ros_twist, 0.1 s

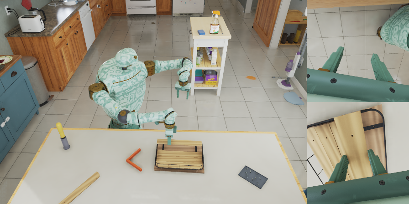R 643 -46 107, 6 -8 -99, -68 72 -10, 44. L 430 302 181, 0 0 -100, -87 -49 0, 62. Base. Camera 1471 -847 1305, -62 51 -60, 66 75 -4

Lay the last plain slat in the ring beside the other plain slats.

right_twist: {linear: {x: 0.000, y: 0.000, z: 0.000}, angular: {x: 0.00, y: 0.00, z: 0.00}}
right_gripper: {position: 0.040}
left_twist: {linear: {x: 0.000, y: 0.000, z: 0.000}, angular: {x: 0.00, y: 0.00, z: 0.00}}
left_gripper: {position: 0.062}
cmd_vel: {linear: {x: 0.003, y: 0.006}, angular: {z: 0.01}}
